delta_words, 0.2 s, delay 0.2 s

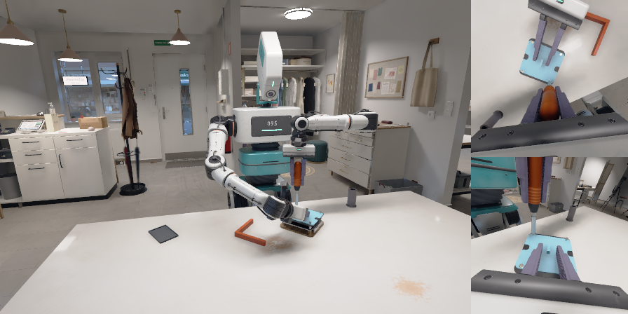R 263 470 944, 55 44 71, 79 0 -61, 35. L 262 370 1032, 0 100 0, -99 0 14, 31. Base. Camera 535, -1 24 97, 100 2 0

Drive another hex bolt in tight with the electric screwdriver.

R left 2 down 9 tipnear 1 tipleft 1 L down 3 tipaway 0 close 10 B500500500
